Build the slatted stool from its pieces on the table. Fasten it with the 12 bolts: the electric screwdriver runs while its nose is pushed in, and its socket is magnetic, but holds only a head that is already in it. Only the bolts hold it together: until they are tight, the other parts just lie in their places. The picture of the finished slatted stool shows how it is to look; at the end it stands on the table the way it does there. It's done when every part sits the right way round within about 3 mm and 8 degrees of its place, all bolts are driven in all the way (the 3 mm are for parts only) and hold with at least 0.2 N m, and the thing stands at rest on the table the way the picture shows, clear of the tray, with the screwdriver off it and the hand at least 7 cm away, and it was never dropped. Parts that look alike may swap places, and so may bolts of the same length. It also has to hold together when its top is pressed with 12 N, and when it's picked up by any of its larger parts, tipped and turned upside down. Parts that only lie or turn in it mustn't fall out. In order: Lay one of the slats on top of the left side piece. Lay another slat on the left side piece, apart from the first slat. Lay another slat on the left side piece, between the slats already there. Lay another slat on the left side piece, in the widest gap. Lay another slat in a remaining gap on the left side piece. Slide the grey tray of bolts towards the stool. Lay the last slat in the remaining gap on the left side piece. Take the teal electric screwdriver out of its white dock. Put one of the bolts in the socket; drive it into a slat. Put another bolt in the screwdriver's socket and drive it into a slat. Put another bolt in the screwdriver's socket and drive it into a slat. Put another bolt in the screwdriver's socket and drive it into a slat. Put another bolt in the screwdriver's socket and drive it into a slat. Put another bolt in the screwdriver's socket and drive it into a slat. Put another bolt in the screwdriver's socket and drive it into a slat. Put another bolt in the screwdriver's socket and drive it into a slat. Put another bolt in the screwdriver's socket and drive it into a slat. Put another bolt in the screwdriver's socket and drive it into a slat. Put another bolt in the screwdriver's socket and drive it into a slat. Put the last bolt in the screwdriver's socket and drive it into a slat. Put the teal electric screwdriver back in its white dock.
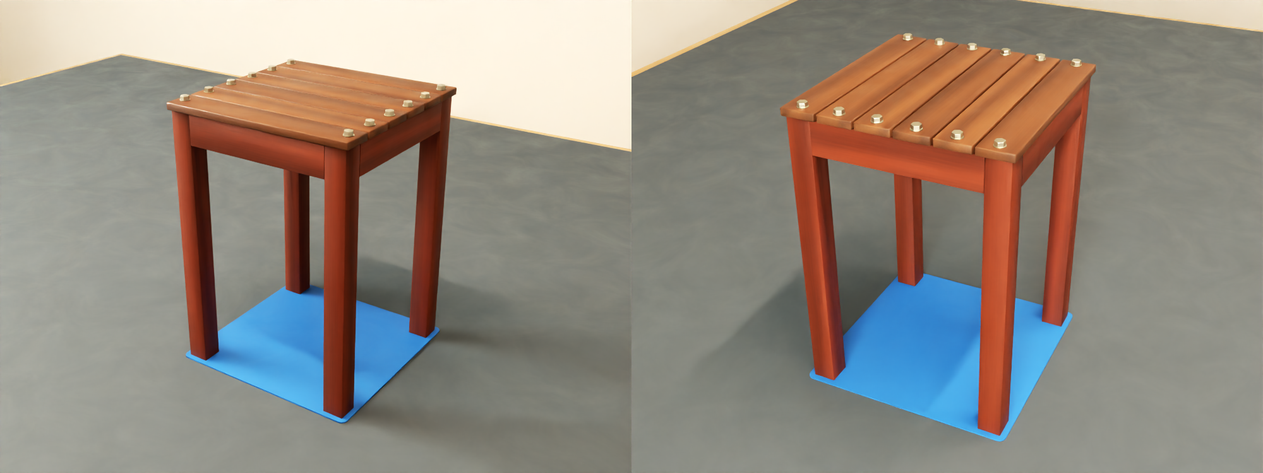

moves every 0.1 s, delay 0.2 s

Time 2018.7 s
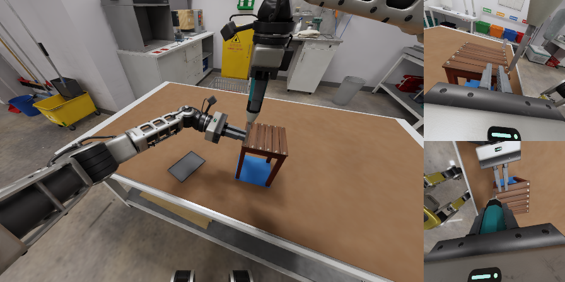C544 R527545331501600501527499596034e588505296 L529579339594516471471500404013e432563299 E500544

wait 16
R500500500
R500502500
R500503500
R500502500e500505502
hold
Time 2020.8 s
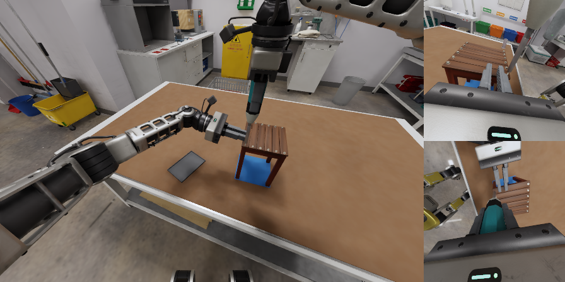C544 R527546331501600501527499596034e588506296 L529579339594516471471500404013e432563299 E500544

hold
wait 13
R500500500
R500503500
R500507500
R500507500
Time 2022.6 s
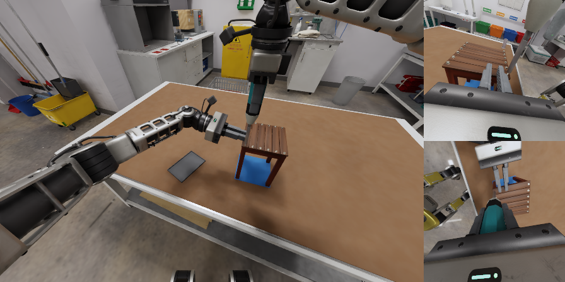C544 R527547331501600501527498596034e588508297 L529579339594516471471500404013e432563299 E500544

hold
hold
hold
hold
hold
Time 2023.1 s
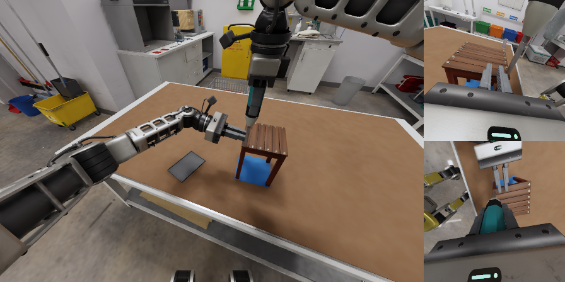C544 R527548331501600502527498596034e588508297 L529579339594517471471500404013e432563299 E500544

hold
hold
hold
hold
hold
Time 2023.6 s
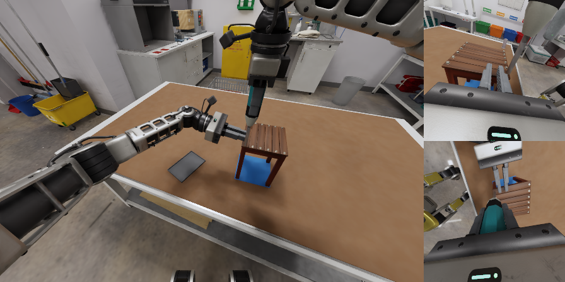C544 R527548331501600502527498596034e588508297 L529579339594516471471500404013e432563299 E500544

hold
hold
hold
hold
hold
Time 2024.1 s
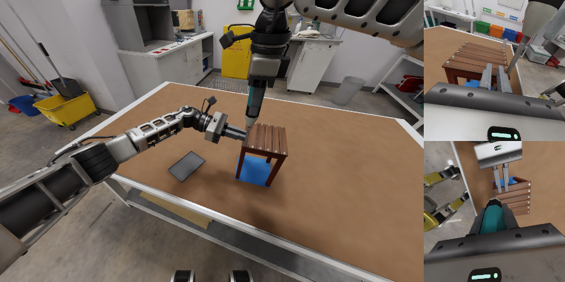C544 R527548331501600501527498596034e588508297 L529579339594516471471500404013e432563299 E500544

hold
hold
hold
hold
hold
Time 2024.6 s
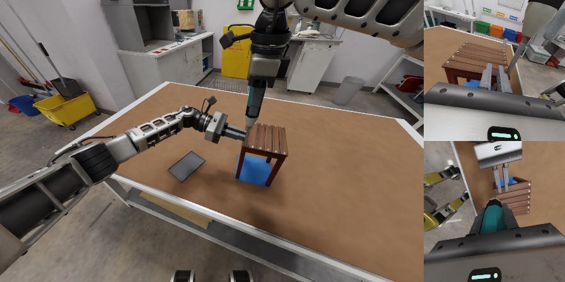C544 R527548331501600501527498596034e588508297 L529579339594516471471500404013e432563299 E500544

hold
hold
hold
hold
R500504500
